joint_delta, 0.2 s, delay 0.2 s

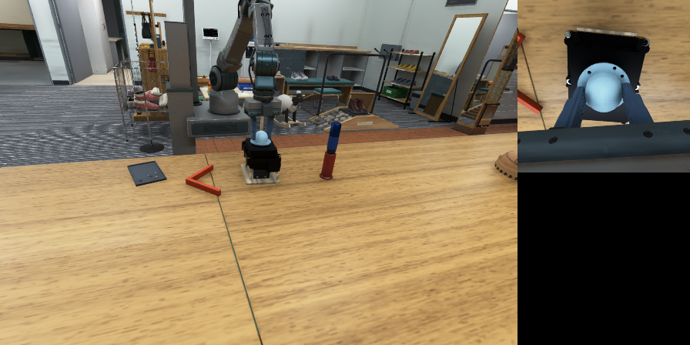R joints 67 33 -27 97 18 54 -15, 89 -526 145, 0 0 -100, 100 7 0, 45. Torso joints 453. Base. Camera -184 -1333 458, 28 84 -47, 95 -29 6

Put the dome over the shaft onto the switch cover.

R501504502500502496498492 B500500500
